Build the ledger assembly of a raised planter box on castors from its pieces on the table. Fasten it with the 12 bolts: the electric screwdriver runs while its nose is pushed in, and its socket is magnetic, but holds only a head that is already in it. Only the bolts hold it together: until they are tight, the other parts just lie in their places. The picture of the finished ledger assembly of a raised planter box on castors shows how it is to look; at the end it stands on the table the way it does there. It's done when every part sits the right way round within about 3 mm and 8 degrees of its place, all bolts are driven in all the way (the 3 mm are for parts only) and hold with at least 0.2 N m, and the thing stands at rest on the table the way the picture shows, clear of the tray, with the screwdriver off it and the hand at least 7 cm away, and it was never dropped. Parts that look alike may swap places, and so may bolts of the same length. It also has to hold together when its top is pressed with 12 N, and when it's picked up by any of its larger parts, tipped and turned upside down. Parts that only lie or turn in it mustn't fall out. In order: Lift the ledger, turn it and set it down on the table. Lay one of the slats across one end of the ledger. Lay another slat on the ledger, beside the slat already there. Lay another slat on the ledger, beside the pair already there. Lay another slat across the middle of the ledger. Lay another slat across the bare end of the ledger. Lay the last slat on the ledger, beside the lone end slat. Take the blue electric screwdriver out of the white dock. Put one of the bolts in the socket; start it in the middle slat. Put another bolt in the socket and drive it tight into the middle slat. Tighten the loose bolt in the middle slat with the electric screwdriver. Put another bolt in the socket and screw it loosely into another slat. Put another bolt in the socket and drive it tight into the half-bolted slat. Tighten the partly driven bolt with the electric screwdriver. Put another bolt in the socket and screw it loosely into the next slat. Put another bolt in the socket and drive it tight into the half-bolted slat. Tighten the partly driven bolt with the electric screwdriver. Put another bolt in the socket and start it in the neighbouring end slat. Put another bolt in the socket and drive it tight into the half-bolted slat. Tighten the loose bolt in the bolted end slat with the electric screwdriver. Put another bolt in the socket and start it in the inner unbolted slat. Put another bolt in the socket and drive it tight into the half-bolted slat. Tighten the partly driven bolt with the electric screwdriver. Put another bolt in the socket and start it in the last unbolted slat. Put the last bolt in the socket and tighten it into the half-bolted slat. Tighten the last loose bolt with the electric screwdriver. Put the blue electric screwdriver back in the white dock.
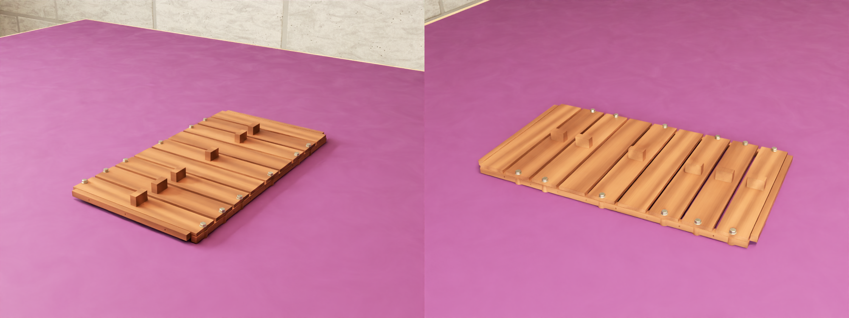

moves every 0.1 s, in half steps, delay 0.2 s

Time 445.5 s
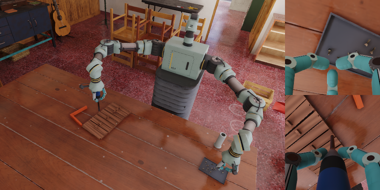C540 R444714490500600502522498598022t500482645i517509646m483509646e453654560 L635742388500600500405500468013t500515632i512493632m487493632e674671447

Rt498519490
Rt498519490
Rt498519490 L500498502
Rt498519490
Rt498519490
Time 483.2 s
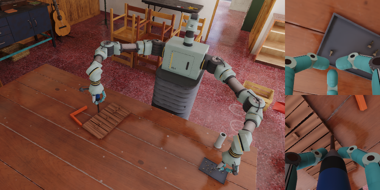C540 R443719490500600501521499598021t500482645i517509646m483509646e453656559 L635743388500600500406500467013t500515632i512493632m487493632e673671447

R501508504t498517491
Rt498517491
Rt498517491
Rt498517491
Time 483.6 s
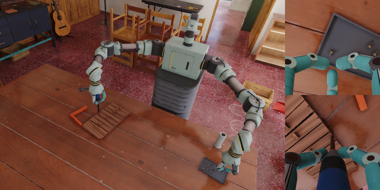C540 R443719490500600501521499598021t500482645i517509646m483509646e453656559 L635743388500600500406500467013t500515632i512493632m487493632e673671447

Rt498517491
Rt498517491
R501508504t498517491
Rt498517491
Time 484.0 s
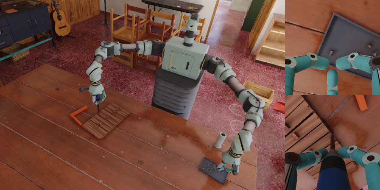C540 R443719490500600501521499598021t500482645i517509646m483509646e453656559 L635743388500600500406500467013t500515632i512493632m487493632e673671447

Rt498517491
Rt498517491
Rt498517491
R501508504t498517491
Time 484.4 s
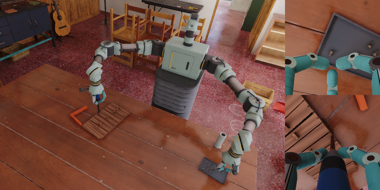C540 R443720490500600501521499598021t500482645i517509646m483509646e453656559 L635743388500600500406500467013t500515632i512493632m487493632e673671447

Rt498517491
Rt498517491
Rt498517491m529485480
Rt498517491
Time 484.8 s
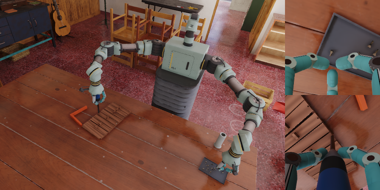C540 R443720490500600501521499598021t500482645i517509646m483509646e453657559 L635743388500600500406500467013t500515632i512493632m487493632e673671447

Rt498517491
Rt498517491
Rt498517491
R501508504t498517491
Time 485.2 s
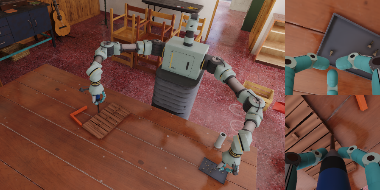C540 R443720490500600501521499598021t500482645i517509646m483509646e453657559 L635743388500600500406500467013t500515632i512493632m487493632e673671447

Rt498517491
Rt498517491
Rt498517491
Rt498517491
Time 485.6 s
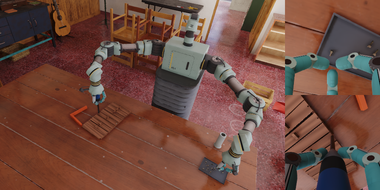C540 R443720490500600501521499598021t500482645i517509646m483509646e453657559 L635743388500600500406500467013t500515632i512493632m487493632e673671447

Rt498517491
Rt498517491m529484479
Rt498517491i469494483m524477479
R497506505t498517491i468497483m521474479
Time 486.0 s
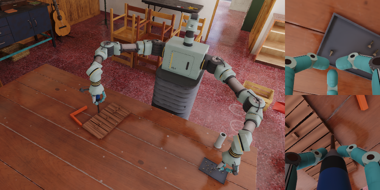C540 R443720490500600501521499598022t500482645i519504646m487514645e453657559 L635743388500600500406500467013t500515632i512493632m487493632e673671447

Rt498518491i468497483m519476482
R498502502t498518491
R499498504t499518491i469497483m520476482
R501496504t499518491i469497483m521476481
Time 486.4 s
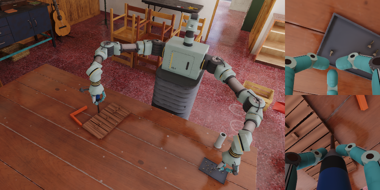C540 R443720490501600501521499598022t500482645i519504646m487514645e453657559 L635743388500600500406500467013t500515632i512493632m487493632e673671447

R501496504t499518490m521476481
Rt499518490
Rt499518490i470496483
Rt499518491i471496484m523477481
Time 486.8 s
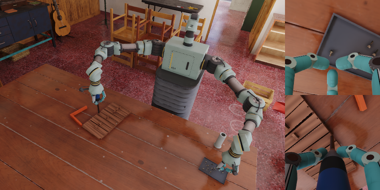C540 R443719490500600501521499598022t500482645i517507646m484512646e453656559 L635743388500600500406500467013t500515632i512493632m487493632e673671447

Rt499518491
Rt499518491
Rt499518490
Rt499518490
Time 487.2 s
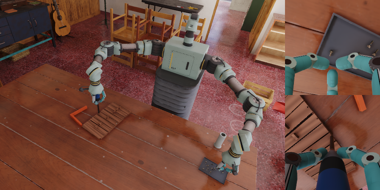C540 R443719490500600501521499598022t500482646i516508646m483510646e453656559 L635743388500600500406500467013t500515632i512493632m487493632e673671447

Rt499518490
Rt499518490i472496484m524477481
Rt499518491
Rt499518491
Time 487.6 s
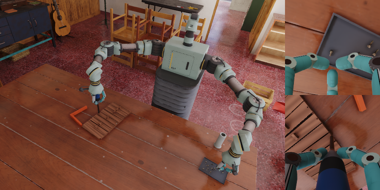C540 R443719490500600502521499598022t500482645i516508646m482510646e453656559 L635743388500600500406500467013t500515632i512493632m487493632e673671447

Rt499518491i473496485
Rt499518490
Rt499518490
Rt499518490
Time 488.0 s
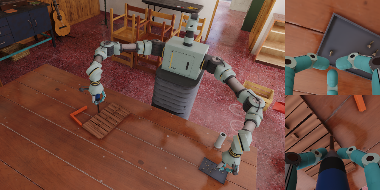C540 R443719490500600502521499598022t500482646i515509645m482510646e453656559 L635743388500600500406500467013t500515632i512493632m487493632e673671447

Rt499518490
Rt498518490
Rt498518490
Rt498518490
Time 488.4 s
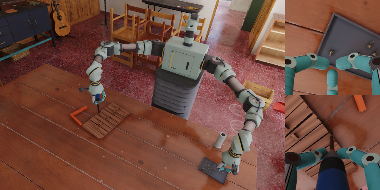C540 R443719490500600502521499598022t500482645i515509645m482510646e453656559 L635743388500600500406500467013t500515632i512493632m487493632e673671447

Rt498518490
Rt498518490
Rt498518491i474496486
Rt498519490
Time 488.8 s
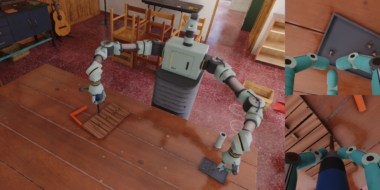C540 R443719490500600502521499598022t500482645i515509645m482510646e453656559 L635743388500600500406500467013t500515632i512493632m487493632e673671447

Rt498519490
Rt498519490
Rt498519490
Rt498519490
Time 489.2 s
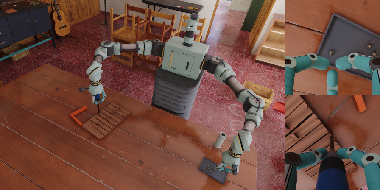C540 R443719490500600502521499598022t500482646i515509646m482510646e453656559 L635743388500600500406500467013t500515632i512493632m487493632e673671447

Rt498519490
Rt498519490
Rt498519490
Rt498519490
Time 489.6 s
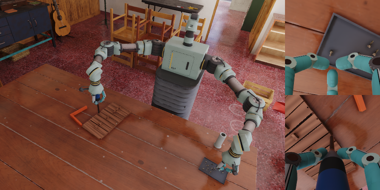C540 R443719490500600502521499598022t500482646i515509646m482510646e453656559 L635743388500600500406500467013t500515632i512493632m487493632e673671447

Rt498519490i475496486m524477480
Rt498519490
Rt498519490
Rt498519490
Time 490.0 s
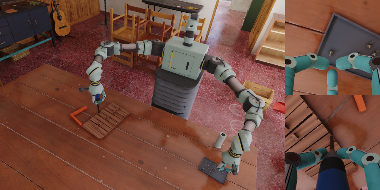C540 R443719490500600502521499598022t500482646i515509646m482510646e453656559 L635743388500600500406500467013t500515632i512493632m487493632e673671447

Rt498519490
Rt498519490
Rt498519490
Rt498519490
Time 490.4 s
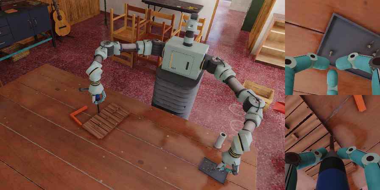C540 R443719490500600502521499598022t500482646i515509645m481509646e453656559 L635743388500600500406500467013t500515632i512493632m487493632e673671447

Rt498519490
Rt498519490
Rt498519490i475496487
Rt498519490
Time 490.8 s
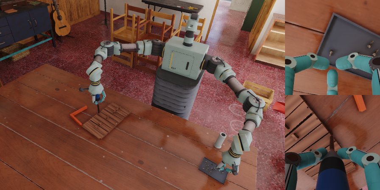C540 R443719490500600502521499598022t500482646i515509645m481509646e453656559 L635743388500600500406500467013t500515632i512493632m487493632e673671447

Rt498519490
Rt498519490
Rt498519490
Rt498519490
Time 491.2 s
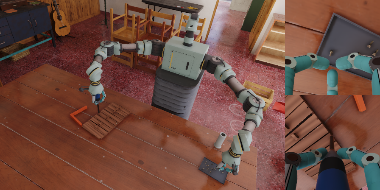C540 R443719490500600502521499598022t500482646i515509646m481509646e453656559 L635743388500600500406500467013t500515632i512493632m487493632e673671447

Rt498519490
Rt498519490
Rt498519490
Rt498519490
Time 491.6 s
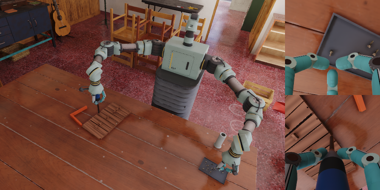C540 R443719490500600502521499598022t500482646i515509646m481509646e453656559 L635743388500600500406500467013t500515632i512493632m487493632e673671447

Rt498519490
Rt498519490
Rt498519490m525477480
Rt498519490
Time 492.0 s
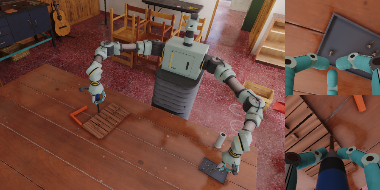C540 R443719490500600502521499598022t500482646i515509646m481509646e453656559 L635743388500600500406500467013t500515632i512493632m487493632e673671447

Rt498519490
Rt498519490
Rt498519490i476495487
Rt498519490
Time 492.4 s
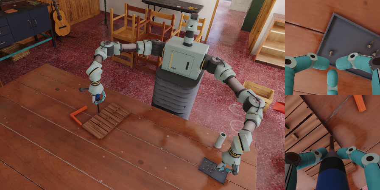C540 R443719490500600502521499598022t500482646i515509646m481509646e453656559 L635743388500600500406500467013t500515632i512493632m487493632e673671447

Rt498519490
Rt498519490
Rt498519490
Rt498519490
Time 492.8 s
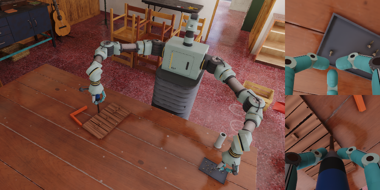C540 R443719490500600502521499598022t500482646i515509646m481509646e453656559 L635743388500600500406500467013t500515632i512493632m487493632e673671447

Rt498519490
Rt498519490
Rt498519490
Rt498519490
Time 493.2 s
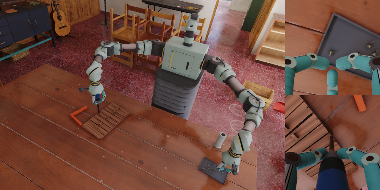C540 R443719490500600502521499598022t500482646i515509646m481509646e453656559 L635743388500600500406500467013t500515632i512493632m487493632e673671447

Rt498519489
Rt498519489
Rt498519489
Rt498519490
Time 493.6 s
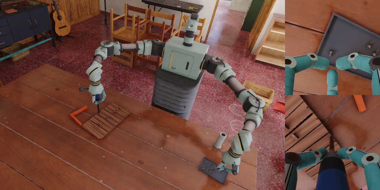C540 R443719490500600502521499598022t500482645i515509646m481509646e453656559 L635743388500600500406500467013t500515632i512493632m487493632e673671447

Rt498519490
Rt498519490
Rt498519489
R504500501500500500500t498519489
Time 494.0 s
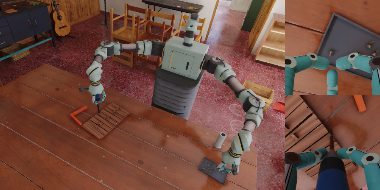C540 R443719490500600502521499598022t500482645i515509646m481509646e453656559 L635743388500600500406500467013t500515632i512493632m487493632e673671447

R508500499502500502500t498519490
R513500496505500505500t498519490
R518500489510500513500t498519490
R526500484515500520500t498520489
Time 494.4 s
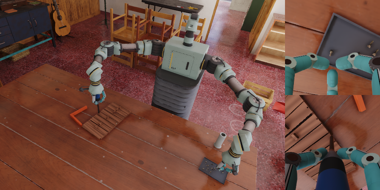C540 R443719490499600502521498598022t500482645i515509646m481509646e453656559 L635743388500600500406500467013t500515632i512493632m487493632e673671447

R535504480520500525500t498520489
R539506477523500531500t498519489
R541510477524500533500t498519489
R541512477524500533500t498520489m525477479
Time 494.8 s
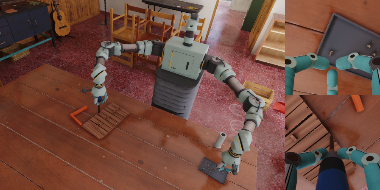C540 R446719488488599510522493597022t500482645i515509646m481509646e455654552 L635743388500600500406500467013t500515632i512493632m487493632e673671447

R535512480521500529500t498520489
R530510483518500523500t498520489
R520506489513502516500t498520489
R515500493508502509500t498520489
